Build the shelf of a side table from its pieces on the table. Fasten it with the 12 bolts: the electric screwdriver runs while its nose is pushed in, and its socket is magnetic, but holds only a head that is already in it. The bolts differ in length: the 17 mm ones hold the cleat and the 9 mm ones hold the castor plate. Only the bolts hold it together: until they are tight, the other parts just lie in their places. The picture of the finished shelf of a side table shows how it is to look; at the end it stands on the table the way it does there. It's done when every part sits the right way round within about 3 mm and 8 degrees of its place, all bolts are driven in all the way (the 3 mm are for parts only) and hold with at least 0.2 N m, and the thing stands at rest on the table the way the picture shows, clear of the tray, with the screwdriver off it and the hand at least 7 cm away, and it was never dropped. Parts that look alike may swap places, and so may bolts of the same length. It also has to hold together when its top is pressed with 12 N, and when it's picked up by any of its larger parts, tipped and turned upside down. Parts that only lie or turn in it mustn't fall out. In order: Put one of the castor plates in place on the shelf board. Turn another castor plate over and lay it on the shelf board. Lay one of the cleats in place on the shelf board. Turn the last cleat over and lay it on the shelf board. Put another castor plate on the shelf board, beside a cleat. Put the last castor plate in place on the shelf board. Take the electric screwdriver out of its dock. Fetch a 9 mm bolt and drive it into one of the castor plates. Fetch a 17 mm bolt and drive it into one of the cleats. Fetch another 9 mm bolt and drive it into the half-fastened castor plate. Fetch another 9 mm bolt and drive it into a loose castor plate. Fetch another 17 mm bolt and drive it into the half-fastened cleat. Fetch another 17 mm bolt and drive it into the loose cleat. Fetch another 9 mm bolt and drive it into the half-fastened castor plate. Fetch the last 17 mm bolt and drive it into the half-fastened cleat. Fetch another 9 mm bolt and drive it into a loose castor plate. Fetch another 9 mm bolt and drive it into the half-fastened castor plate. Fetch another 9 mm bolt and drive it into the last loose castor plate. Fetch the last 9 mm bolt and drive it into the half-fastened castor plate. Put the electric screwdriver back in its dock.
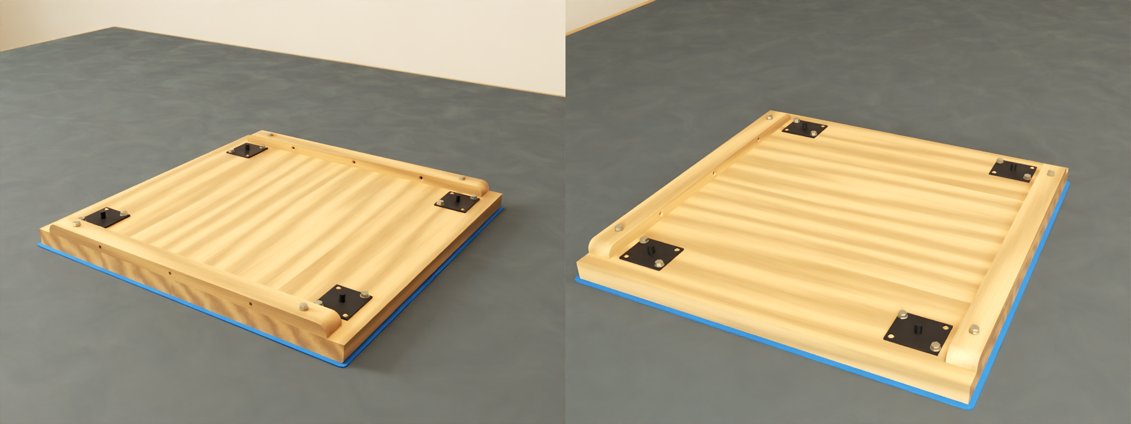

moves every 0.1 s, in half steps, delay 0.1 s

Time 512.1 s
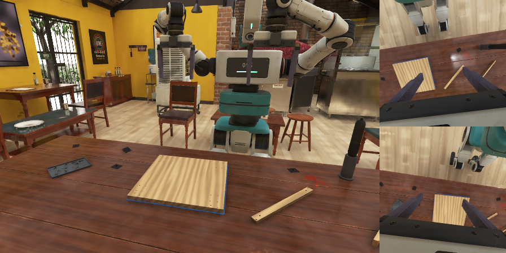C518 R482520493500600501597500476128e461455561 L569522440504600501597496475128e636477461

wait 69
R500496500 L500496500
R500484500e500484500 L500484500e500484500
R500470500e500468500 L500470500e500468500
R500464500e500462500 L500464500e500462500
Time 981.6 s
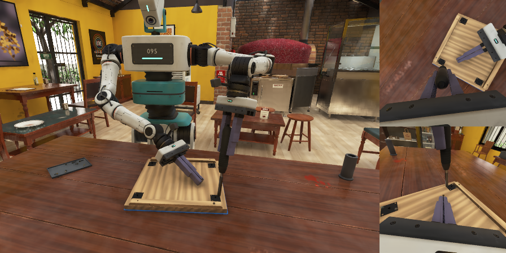C518 R509598409568550446438500422001e403546487 L523570403479596480446505584030e574504482

hold
hold
hold
hold
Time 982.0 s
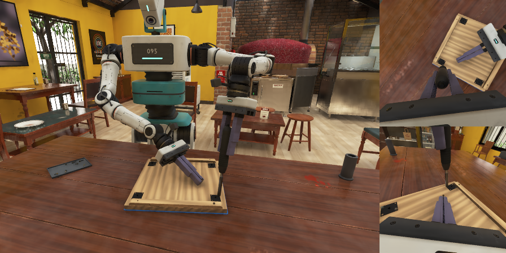C518 R509598409568550446438500422001e403546487 L523570403479596480446506584030e574504482

L517494503496500503500
L517494503
L517494505496498503500
L517496505496498503500
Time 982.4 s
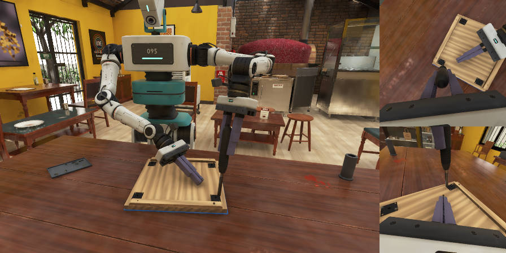C518 R509598409568550446438500422001e403546487 L523570404478595479446505584030e575504482

L519496505496500503500
L519496505496500503500
L521496504496498503500
L521496506496498503500
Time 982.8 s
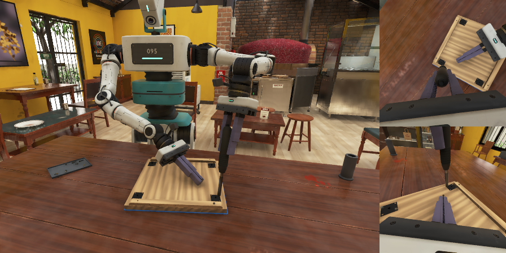C518 R509598409568550446438500422001e403546487 L523570404477595478446506584030e576504484

L521496504497498505500
L521496504
L521496504
L523496504498500502500
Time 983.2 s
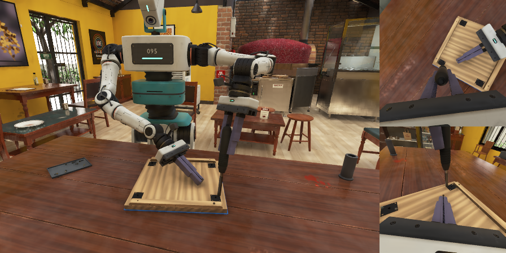C518 R509598409568550446438500422001e403546487 L523570404475594476446507584030e577504485

hold
hold
hold
hold
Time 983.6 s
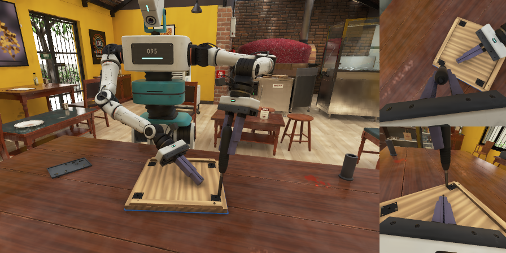C518 R509598409568550446438500422001e403546487 L524570404474594476446507584030e577504486

hold
hold
hold
L519498505
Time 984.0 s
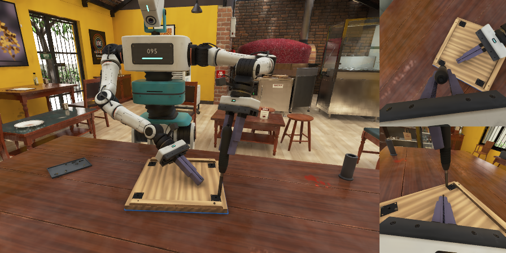C518 R509598409568550446438500422001e403546487 L524570404473593476446506584029e578504486

hold
hold
hold
hold
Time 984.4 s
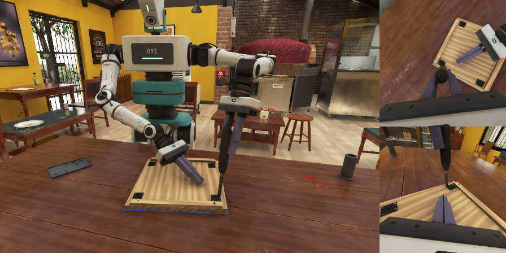C518 R509598409568550446438500422001e403546487 L524570404473593475446507584030e578504486

hold
hold
hold
hold
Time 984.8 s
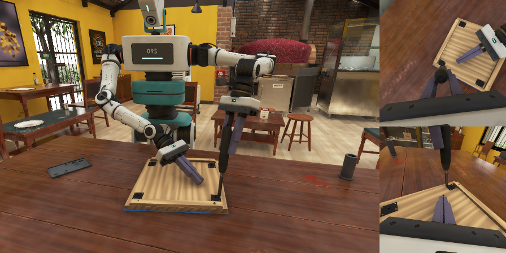C518 R509598409568550446438500422001e403546487 L524570404473593475446507584030e578504486

hold
hold
hold
hold
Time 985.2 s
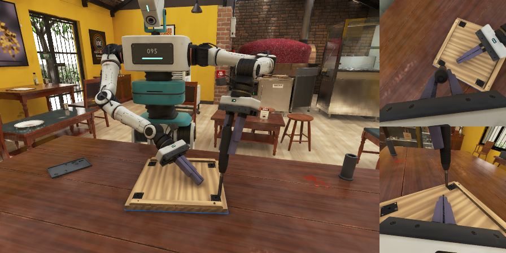C518 R509598409568550446438500422001e403546487 L524570404473593475446506584030e578504486

hold
hold
hold
hold
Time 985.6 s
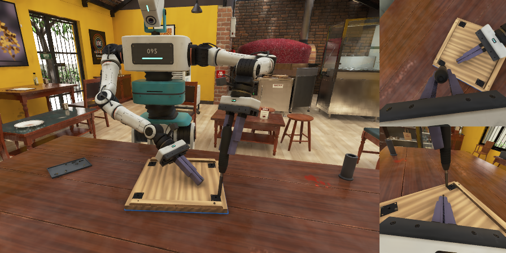C518 R509598409568550446438500422001e403546487 L524570404473593475446506584030e578504486

hold
hold
hold
hold
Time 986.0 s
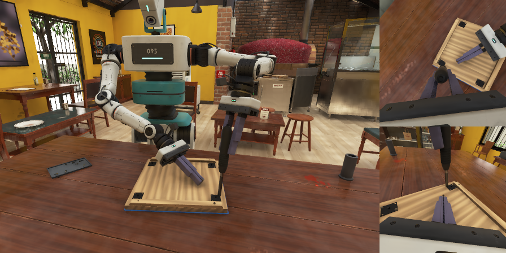C518 R509598409568550446438500422001e403546487 L524570404473593475446507584030e578504486

hold
hold
hold
hold
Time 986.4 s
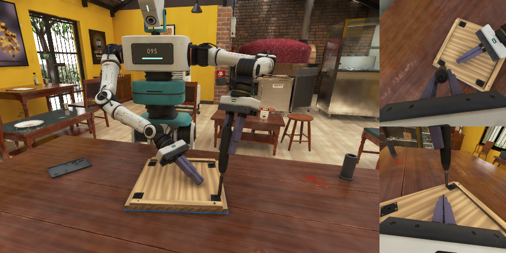C518 R509598409568550446438500422001e403546487 L524570404473593476446506584030e578504486

hold
hold
hold
hold
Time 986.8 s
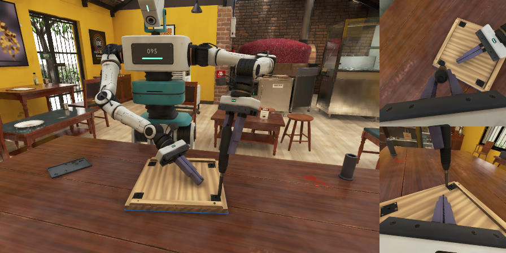C518 R509598409568550446438500422001e403546487 L524570404473593475446507584030e578504486

hold
hold
hold
hold
hold
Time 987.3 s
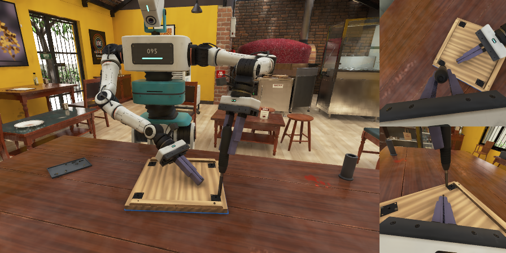C518 R509598409568550446438500422001e403546487 L524570404473593476446506584030e578504486

hold
hold
hold
hold
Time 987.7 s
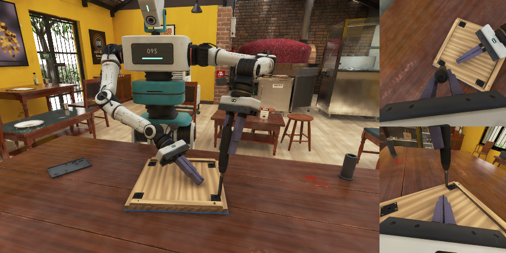C518 R509598409568550446438500422001e403546487 L524570404473593476446506584030e578504486

hold
hold
hold
hold
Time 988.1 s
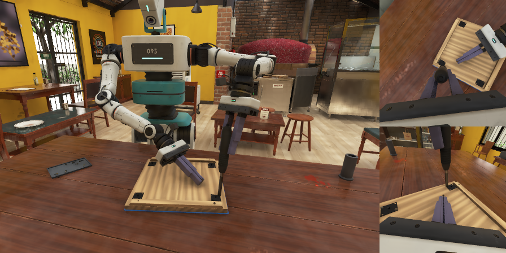C518 R509598409568550446438500422001e403546487 L524570404473593476446506584030e578504486

hold
hold
hold
hold
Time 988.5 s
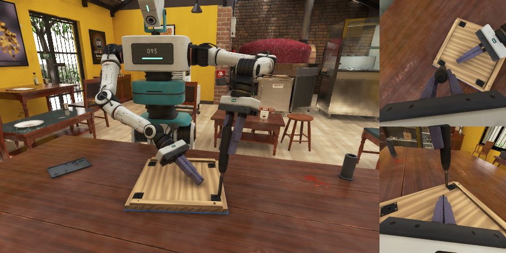C518 R509598409568550446438500422001e403546487 L524570404473593475446507584030e578504486

hold
hold
hold
hold
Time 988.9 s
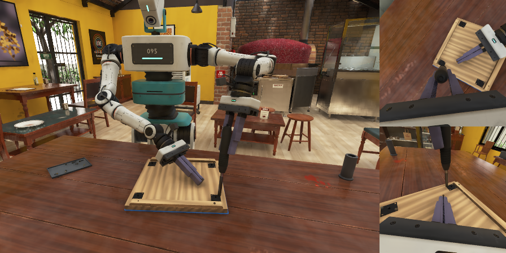C518 R509598409568550446438500422001e403546487 L524570404473593475446506584030e578504486

hold
hold
hold
hold
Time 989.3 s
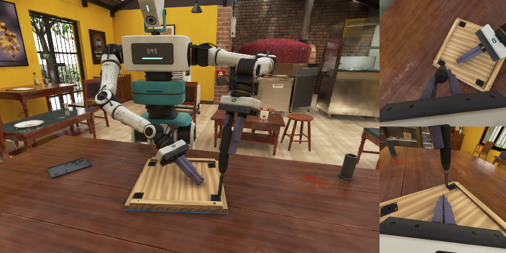C518 R509598409568550446438500422001e403546487 L524570404473593476446506584030e578504486

hold
hold
hold
hold
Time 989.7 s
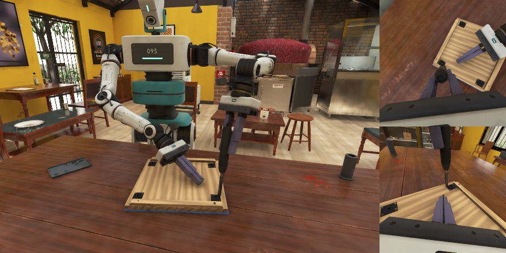C518 R509598409568550446438500422001e403546487 L524570404473593475446506584030e578504486

hold
hold
hold
hold
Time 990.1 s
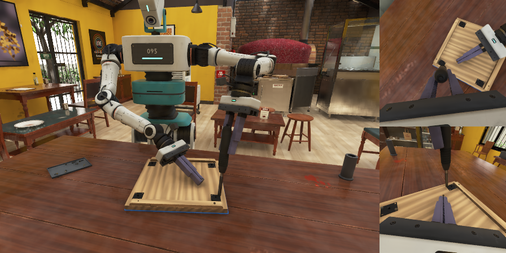C518 R509598409568550446438500422001e403546487 L524570404473593476446506584030e578504486

hold
hold
hold
hold
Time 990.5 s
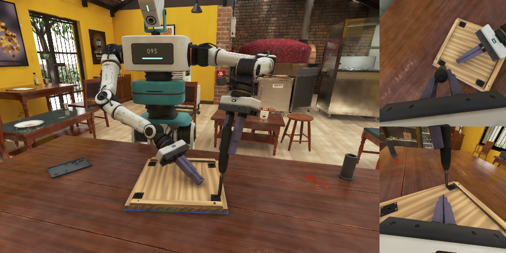C518 R509598409568550446438500422001e403546487 L524570404473593475446506584030e578504486

hold
hold
hold
hold
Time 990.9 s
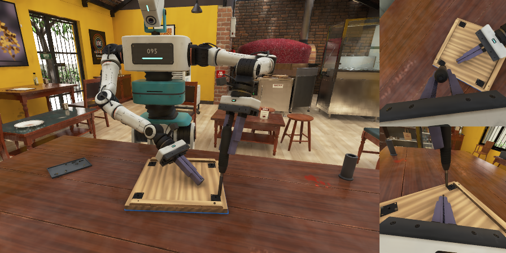C518 R509598409568550446438500422001e403546487 L524570404473593475446506584030e578504486

hold
hold
hold
hold
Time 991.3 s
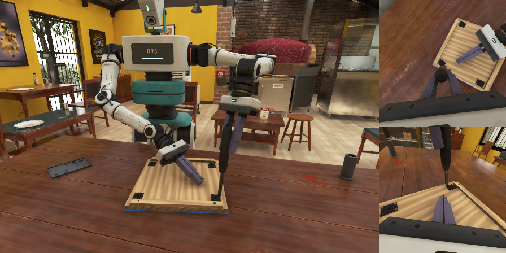C518 R509598409568550446438500422001e403546487 L524570404473593475446506584030e578504486

hold
hold
hold
hold
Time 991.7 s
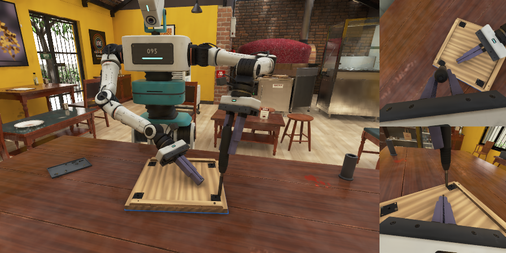C518 R509598409568550446438500422001e403546487 L524570404473593475446506584030e578504486

hold
hold
hold
hold
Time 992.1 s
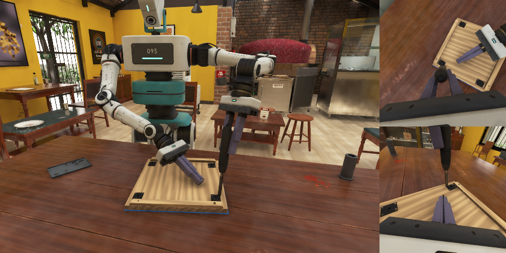C518 R509598409568550446438500422001e403546487 L524570405473593475446506584030e578504486

hold
hold
hold
hold
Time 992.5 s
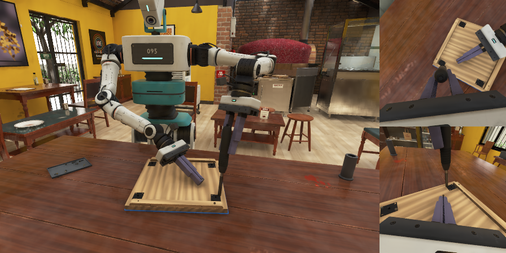C518 R509598409568550446438500422001e403546487 L524570405473593475446506584030e578504486

hold
hold
hold
hold
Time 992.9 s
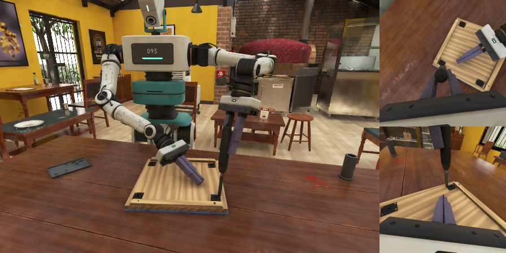C518 R509598409568550446438500422001e403546487 L524570405473593475446506584030e578504486

L515498503501498496500
L513498504501498494500
L511498502501498492500
L509498503501498492500
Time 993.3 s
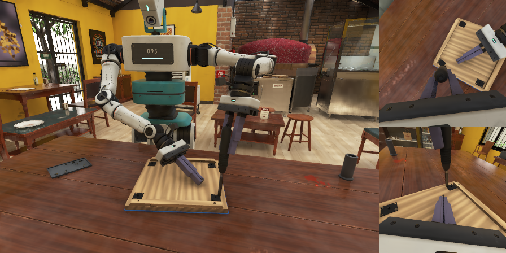C518 R509598409568550446438500422001e403546487 L524570405474593475446507584030e578504486

L506498501501498492500
L504498501500498490500
L504498501500498490500
L502498500500498490500
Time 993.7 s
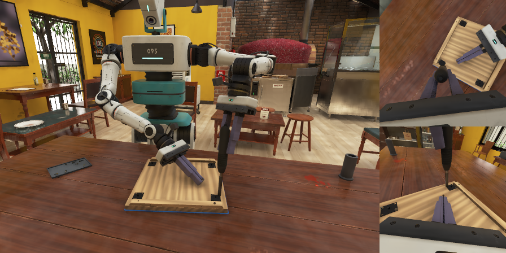C518 R509598409568550446438500422001e403546487 L523570405477594475445508583030e577504485

L502498500500498490500
L500498500500500490500
L500498498500500490500
L502498500499500492500
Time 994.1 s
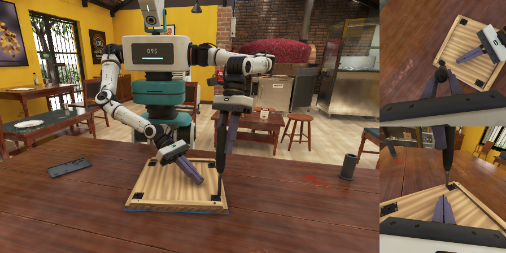C518 R509598409568550446438500422001e403546487 L521570404481595476445510583030e575504482

L502498498499500492500
L500496498499498492500
L497496496499498492500
L497496496499500492500
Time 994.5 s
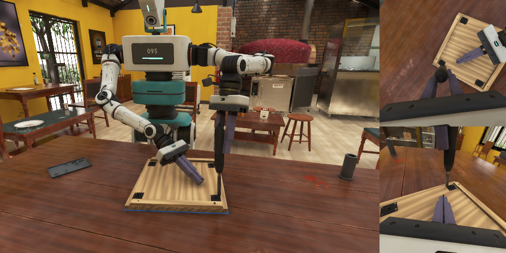C518 R509598409568550446438500422001e403546487 L520570404485596477445511583030e573504480

L498498498497500492500
L496498501495500493500
L496498499494502491500
L494498499496502491500
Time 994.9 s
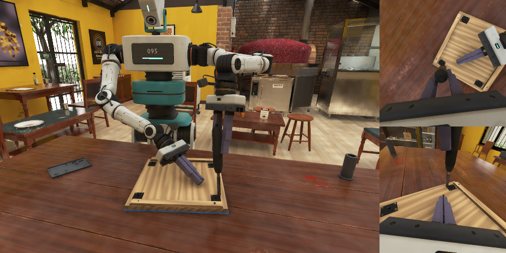C518 R509598409568550446438500422001e403546487 L518570404489597478445512582030e571504478

L494496499497500492500
L494498499494500491500
L494496499
L494498499
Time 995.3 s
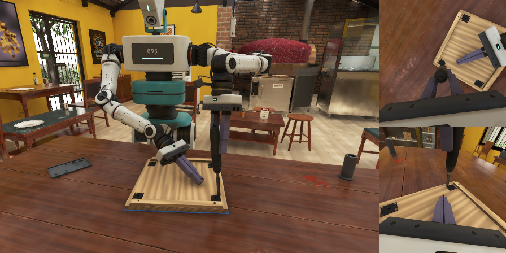C518 R509598409568550446438500422001e403546487 L517570403492597478445514582030e569503476

L496498499495502495500
hold
hold
hold
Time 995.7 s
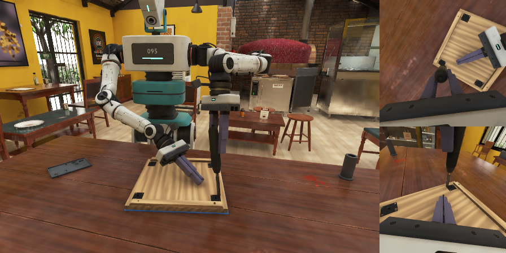C518 R509598409568550446438500422001e403546487 L517570404494597478445515582030e569503475

hold
hold
hold
hold
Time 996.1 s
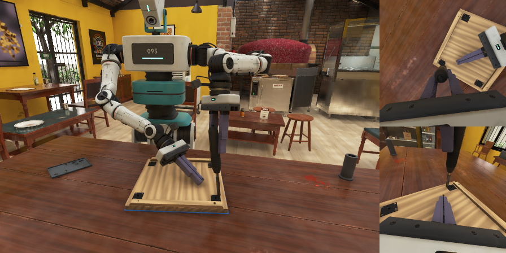C518 R509598409568550446438500422001e403546487 L517570404494597478445515582030e569503475

hold
hold
hold
hold
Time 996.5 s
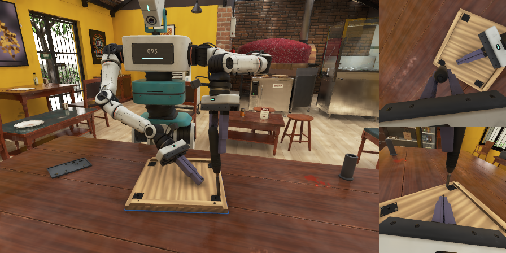C518 R509598409568550446438500422001e403546487 L517570404494597478445516582030e568503475

hold
hold
hold
hold
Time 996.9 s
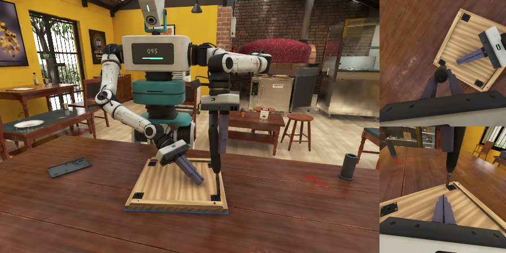C518 R509598409568550446438500422001e403546487 L517570404494597477445516582030e568503475

L497498496
hold
hold
hold
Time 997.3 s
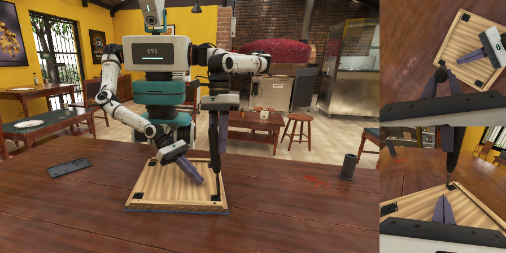C518 R509598409568550446438500422001e403546487 L517570404494597478445516582030e568503475

hold
hold
hold
hold
hold
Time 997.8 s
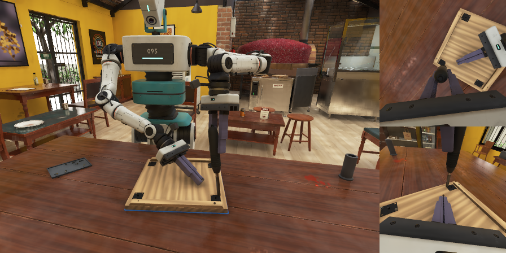C518 R509598409568550446438500422001e403546487 L517569404495597478445516582030e568503475

hold
L499498496
hold
hold
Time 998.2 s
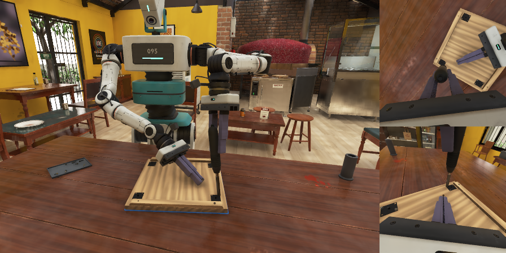C518 R509598409568550446438500422001e403546487 L517569404495597477445516582030e568503475

hold
hold
hold
hold
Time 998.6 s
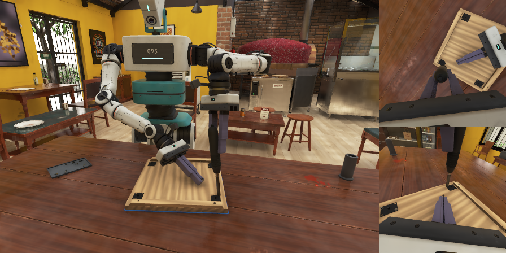C518 R509598409568550446438500422001e403546487 L517569404495597477445516582030e568503475

hold
hold
hold
hold
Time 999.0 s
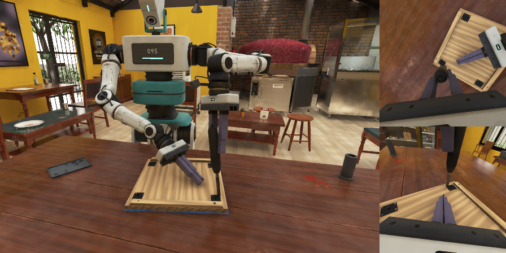C518 R509598409568550446438500422001e403546487 L517569404495597477445516582030e568503475

hold
hold
hold
hold
